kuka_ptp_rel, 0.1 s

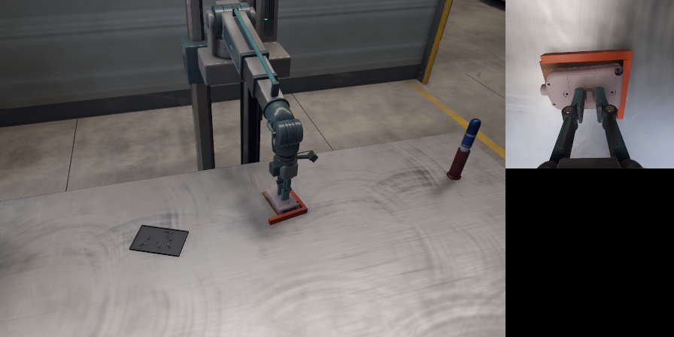R joints -2 79 96 92 0 -79 83, 687 19 54, 0 0 -100, 99 16 0, 16. Torso joints 670. Base. Camera 1572 -325 888, -76 21 -62, 26 97 1

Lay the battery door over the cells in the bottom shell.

PTP_REL {A1 0.01, A2 0.48, A3 -0.4, A4 -0.4, A5 0.02, A6 -0.50, A7 0.02}
GRIP(25.8)
